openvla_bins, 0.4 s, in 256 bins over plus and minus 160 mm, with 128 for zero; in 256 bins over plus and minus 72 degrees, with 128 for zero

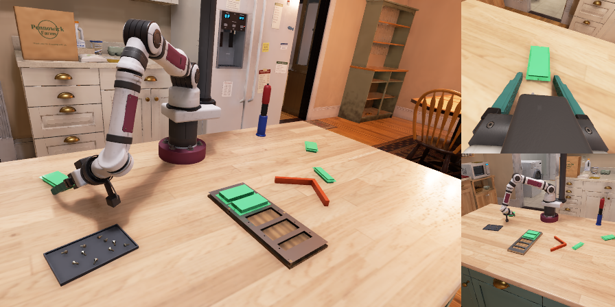R -429 85 760, -75 29 60, 53 -28 80, 66. Camera 431, 9 -92 -39

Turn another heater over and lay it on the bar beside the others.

128 128 128 128 128 128 82
